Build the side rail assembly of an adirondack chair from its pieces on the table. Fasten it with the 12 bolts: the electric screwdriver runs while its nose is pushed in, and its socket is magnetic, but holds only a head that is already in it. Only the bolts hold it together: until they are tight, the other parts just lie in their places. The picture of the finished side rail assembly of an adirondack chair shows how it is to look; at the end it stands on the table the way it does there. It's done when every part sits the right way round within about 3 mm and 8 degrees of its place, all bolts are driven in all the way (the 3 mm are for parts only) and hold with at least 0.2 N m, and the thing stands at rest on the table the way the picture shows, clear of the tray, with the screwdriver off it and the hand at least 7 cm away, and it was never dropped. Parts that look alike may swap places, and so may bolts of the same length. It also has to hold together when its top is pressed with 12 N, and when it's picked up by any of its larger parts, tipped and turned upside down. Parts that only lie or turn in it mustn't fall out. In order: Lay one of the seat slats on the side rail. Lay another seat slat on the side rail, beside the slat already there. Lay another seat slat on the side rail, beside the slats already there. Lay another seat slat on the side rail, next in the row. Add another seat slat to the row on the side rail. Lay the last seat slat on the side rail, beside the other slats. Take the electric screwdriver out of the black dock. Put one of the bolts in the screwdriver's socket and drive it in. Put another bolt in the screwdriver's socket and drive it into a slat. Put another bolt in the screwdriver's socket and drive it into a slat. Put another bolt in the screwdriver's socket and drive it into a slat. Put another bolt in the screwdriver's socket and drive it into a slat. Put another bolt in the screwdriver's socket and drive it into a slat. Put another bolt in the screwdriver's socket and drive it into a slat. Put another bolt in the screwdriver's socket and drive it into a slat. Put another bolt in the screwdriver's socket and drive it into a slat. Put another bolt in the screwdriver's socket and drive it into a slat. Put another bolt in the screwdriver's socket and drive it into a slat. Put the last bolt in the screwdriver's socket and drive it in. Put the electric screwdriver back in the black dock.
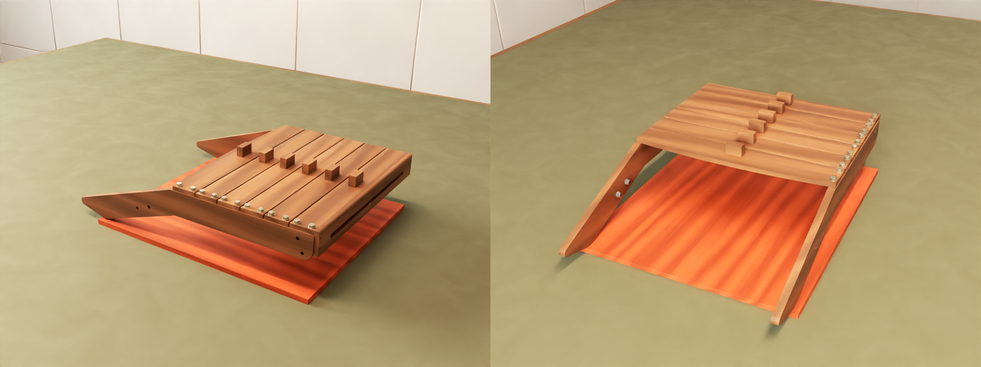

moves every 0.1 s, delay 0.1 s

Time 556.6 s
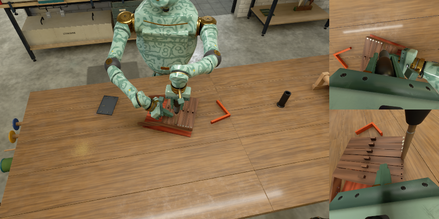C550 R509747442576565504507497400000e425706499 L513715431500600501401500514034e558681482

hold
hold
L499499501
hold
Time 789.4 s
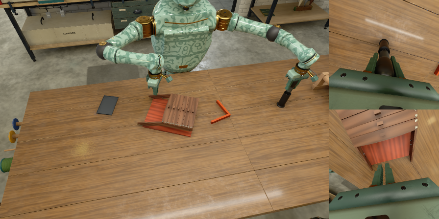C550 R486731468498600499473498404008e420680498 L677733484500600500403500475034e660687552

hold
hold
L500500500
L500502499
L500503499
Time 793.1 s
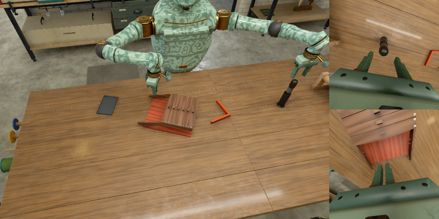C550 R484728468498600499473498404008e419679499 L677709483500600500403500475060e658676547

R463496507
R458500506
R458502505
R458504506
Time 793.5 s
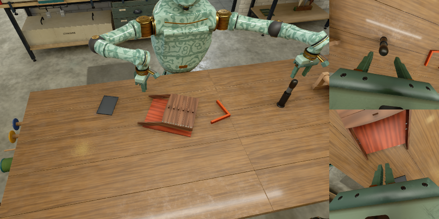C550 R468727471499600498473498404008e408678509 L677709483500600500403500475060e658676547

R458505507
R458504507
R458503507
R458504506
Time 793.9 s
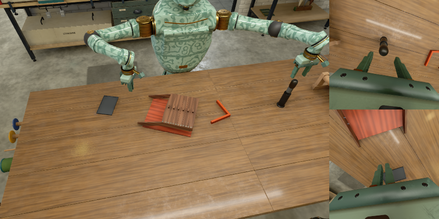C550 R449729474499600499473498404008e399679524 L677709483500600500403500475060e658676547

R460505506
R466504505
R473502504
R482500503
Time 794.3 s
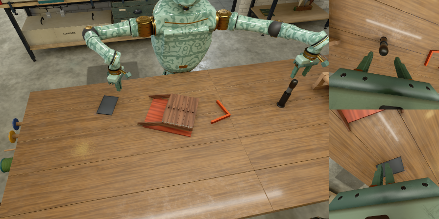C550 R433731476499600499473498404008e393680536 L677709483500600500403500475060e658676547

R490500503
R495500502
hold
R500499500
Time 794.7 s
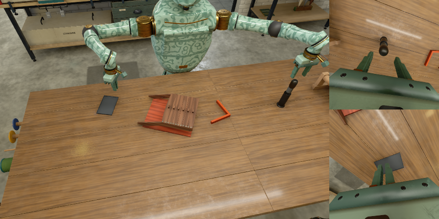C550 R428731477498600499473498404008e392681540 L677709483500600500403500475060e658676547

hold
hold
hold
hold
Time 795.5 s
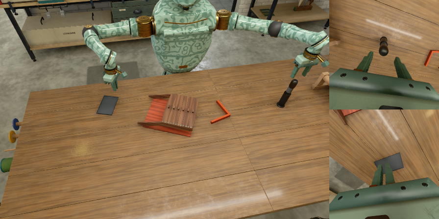C550 R428731477498600499473498404008e392681540 L677709483500600500403500475060e658676547

done
